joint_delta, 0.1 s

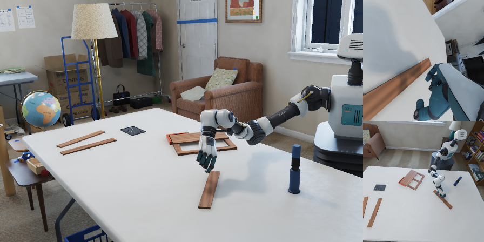R joints 55 49 80 55 -83 -50, 618 -546 63, 22 -31 -92, 81 59 -1, 30, tips 16 16 107, 16 78 108, 7 44 74, -10 41 66, -21 39 60. Torso joints 149. Base. Camera 1886 -53 692, -87 -40 -29, -41 91 -4

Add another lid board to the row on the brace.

R528441490346490659499t499500500i500500500m500500500l500500500 B500500500
